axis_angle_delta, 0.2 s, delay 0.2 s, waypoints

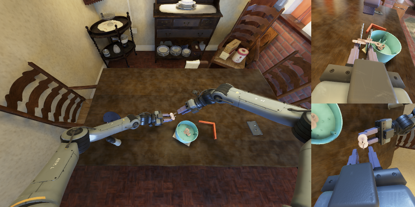R 508 -174 216, -10 63 -77, -11 76 64, 30. L 495 -108 135, 16 -94 -31, -99 -16 0, 26. Base. Head 0 62. Camera 224 0 868, 47 0 -88, 0 -100 0

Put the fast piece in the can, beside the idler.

right position: -0.5 2.0 -2.6; rotation: 1.00 0.08 0.02 0.5; gripper: 1.9
left position: 0.0 0.0 0.0; gripper: 0.0
base: 0.0 0.1 0.0
head: 0.5 0.1
